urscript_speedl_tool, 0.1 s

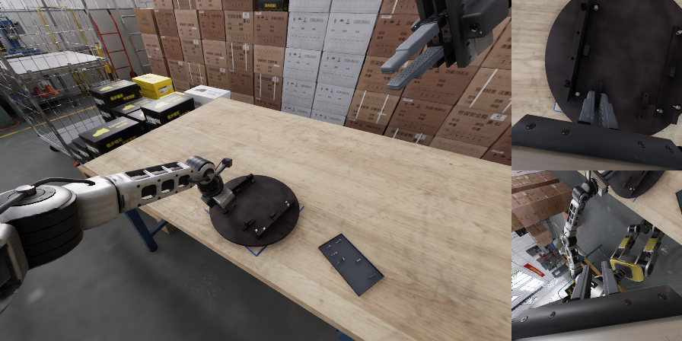R 200 78 307, -73 60 -33, 64 77 -1, 19. L -92 517 434, 23 94 25, 73 0 -68, 10. Base. Head -13 40. Camera 560, 0 64 77, 100 0 0

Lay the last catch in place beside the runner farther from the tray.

speedl(in_tool([0.000, 0.000, 0.000, 0.00, 0.00, 0.00]), a=5) # right
rq_move(211) # right
speedl(in_tool([0.000, 0.000, 0.000, 0.00, 0.00, 0.00]), a=5) # left
rq_move(198) # left
set_base([0.000, 0.000, 0.00])
set_head([0.00, 0.00])
